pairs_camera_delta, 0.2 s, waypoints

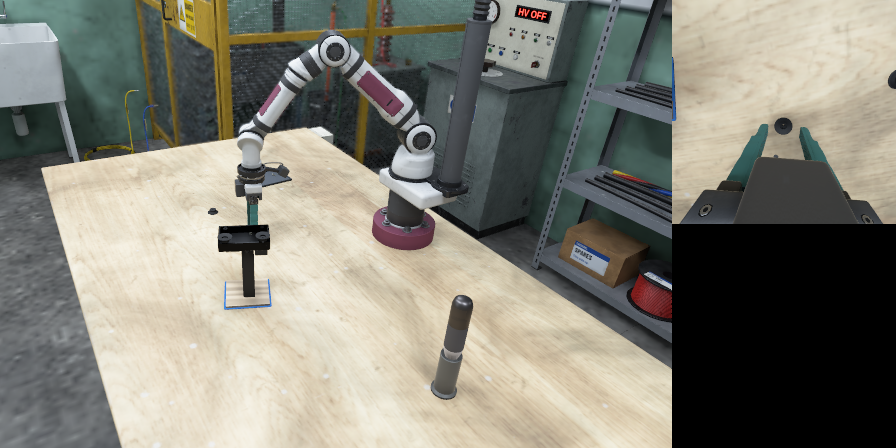R -218 8 1333, -7 86 50, -28 -49 82, 46. Camera 728, 6 -86 -50

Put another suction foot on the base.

position x=-1 y=+9 z=+4
